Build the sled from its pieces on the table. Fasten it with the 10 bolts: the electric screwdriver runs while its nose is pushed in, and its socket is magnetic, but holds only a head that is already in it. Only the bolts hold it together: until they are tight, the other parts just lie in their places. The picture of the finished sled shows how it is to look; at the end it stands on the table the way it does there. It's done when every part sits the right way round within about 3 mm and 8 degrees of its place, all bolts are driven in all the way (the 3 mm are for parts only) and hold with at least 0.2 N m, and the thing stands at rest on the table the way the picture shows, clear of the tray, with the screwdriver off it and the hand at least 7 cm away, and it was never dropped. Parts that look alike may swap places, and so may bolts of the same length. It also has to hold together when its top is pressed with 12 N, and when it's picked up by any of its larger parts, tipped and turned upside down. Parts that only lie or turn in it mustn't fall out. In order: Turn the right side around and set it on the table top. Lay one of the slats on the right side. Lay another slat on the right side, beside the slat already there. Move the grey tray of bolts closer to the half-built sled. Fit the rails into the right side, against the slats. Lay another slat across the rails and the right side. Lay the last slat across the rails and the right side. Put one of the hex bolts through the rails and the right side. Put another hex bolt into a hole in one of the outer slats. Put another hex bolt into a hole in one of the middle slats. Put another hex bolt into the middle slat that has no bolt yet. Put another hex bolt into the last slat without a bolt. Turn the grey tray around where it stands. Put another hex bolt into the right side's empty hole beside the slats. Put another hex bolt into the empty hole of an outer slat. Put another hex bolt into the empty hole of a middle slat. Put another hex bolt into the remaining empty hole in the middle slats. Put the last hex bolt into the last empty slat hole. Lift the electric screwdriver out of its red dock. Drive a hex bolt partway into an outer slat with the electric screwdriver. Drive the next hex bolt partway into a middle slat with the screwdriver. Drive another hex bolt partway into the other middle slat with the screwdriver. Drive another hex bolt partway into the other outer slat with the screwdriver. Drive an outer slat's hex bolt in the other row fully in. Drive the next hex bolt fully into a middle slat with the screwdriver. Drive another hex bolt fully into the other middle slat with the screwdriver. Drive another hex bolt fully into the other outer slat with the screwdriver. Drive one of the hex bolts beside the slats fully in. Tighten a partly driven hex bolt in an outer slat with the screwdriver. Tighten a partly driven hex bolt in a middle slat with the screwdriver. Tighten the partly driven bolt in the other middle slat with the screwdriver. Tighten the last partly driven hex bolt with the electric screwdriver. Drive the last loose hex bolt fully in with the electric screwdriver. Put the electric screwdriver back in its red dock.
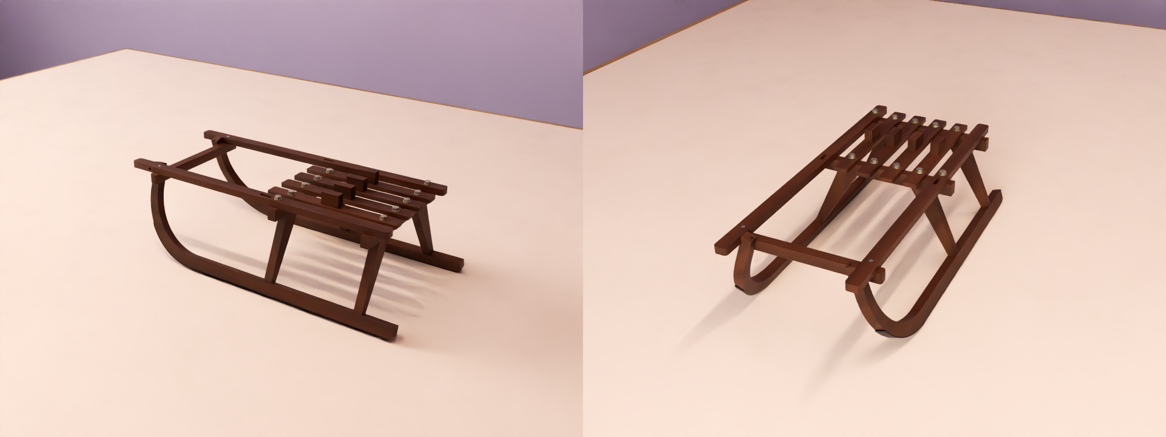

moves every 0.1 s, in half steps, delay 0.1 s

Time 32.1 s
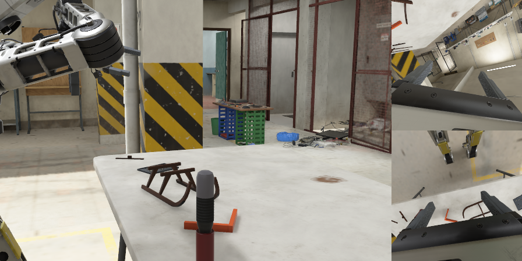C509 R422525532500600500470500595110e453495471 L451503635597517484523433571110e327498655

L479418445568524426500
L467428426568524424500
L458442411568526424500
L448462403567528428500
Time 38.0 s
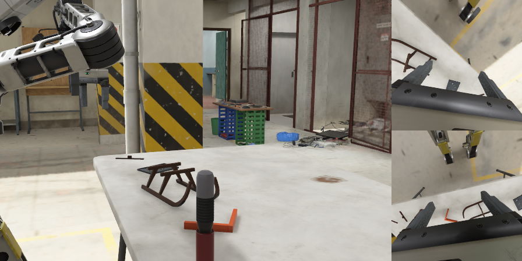C509 R423525532500600500470500595110e454495472 L418543610500600499426501567110e364499657

B543500500
B552500500
B557500500
B558500500
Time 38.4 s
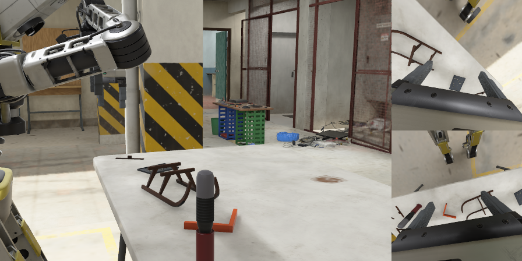C509 R439525538500600500470500595110e470495477 L435543616500600499426501567110e381499662

B554500500
B546500500
B534500500
B520500500
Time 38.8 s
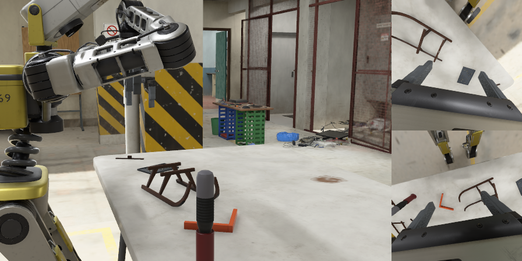C509 R462525545500600500470500595110e493495484 L458543623500600499426500567110e404499670

hold
hold
hold
hold
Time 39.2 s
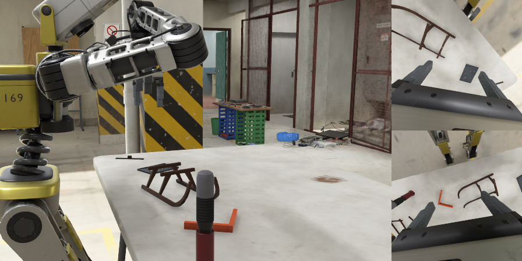C509 R467525546500600500470500595110e498495486 L463543625500600499426500567110e409499671

hold
hold
hold
hold
hold
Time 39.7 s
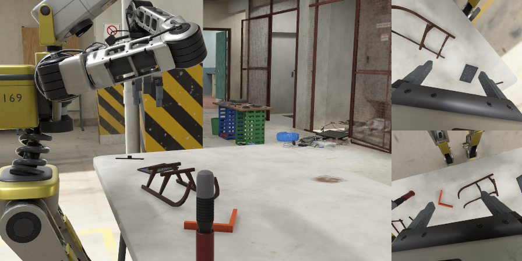C509 R467525546500600500470500595110e498495486 L463543624500600499426500567110e408499671

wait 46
R500496500 L500496500
R500482500e493476494 L500484498500502500500
R503466497e485456486 L506476491500504500500
R517454490e478450472 L521490472500506500500
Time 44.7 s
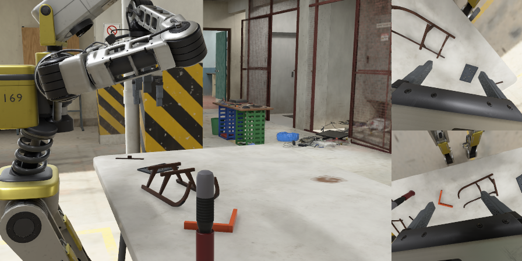C509 R467524546500600500470500595110e497493485 L463542624500600499426500568110e409498671

R534458480e474454456 L536516453500508500493
R553496468e475476436 L544542445500510500500
R566536459e479502427 L542558447500510500469
R571556456 L542564447500512500500
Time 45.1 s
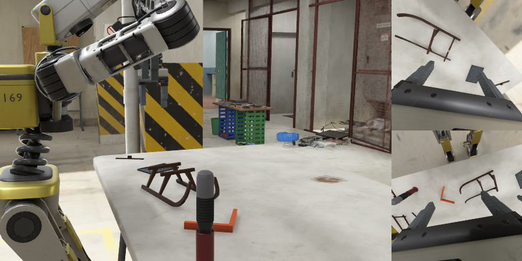C509 R474517542500600500470500595110e492484475 L470544616500600499431500572103e419497667

R571560456e494544443 L542566447500512500475
R571562456 L542566447500512500500
R570560458 L542566447500514498474
R563562462 L542566447499514498500
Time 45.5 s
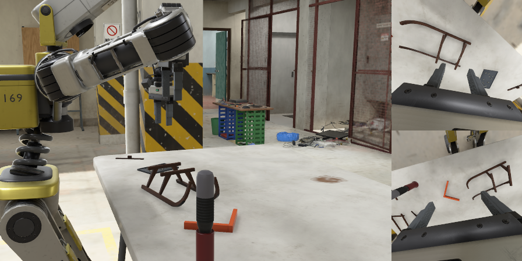C509 R490530532500600500470500595110e490493462 L479559604499600500437499578052e434501660

R554564466 L537566451498512500500
R539560477 L530566460500510500500
R524554487 L524568469500508498500
R509540496 L515560483500506498500
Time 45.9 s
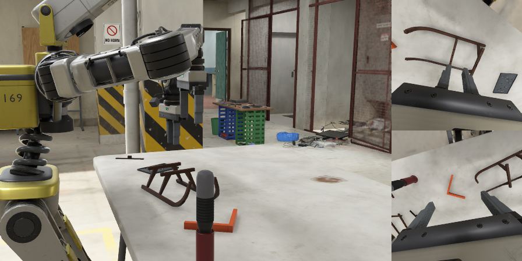C509 R501544525499600500470500595110e488502455 L487574593499600500445500583026e446509651

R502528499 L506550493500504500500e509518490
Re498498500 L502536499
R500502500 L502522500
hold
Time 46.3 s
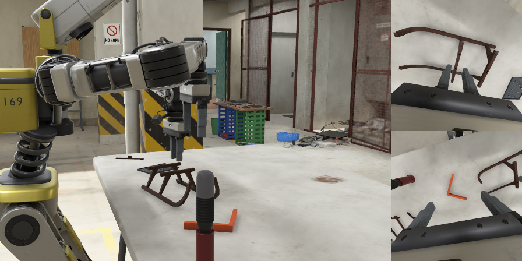C509 R503550524500600500470500595110e488504454 L490585591499600500448500585026e449513648

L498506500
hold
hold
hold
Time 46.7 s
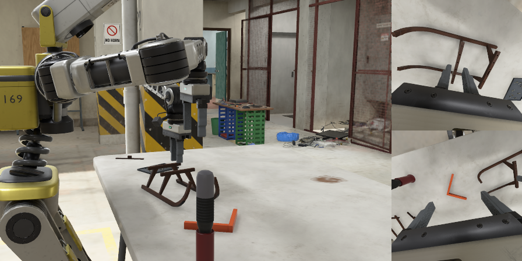C509 R503551524500600500470500595110e488504454 L489586591499600500448500585026e449513648

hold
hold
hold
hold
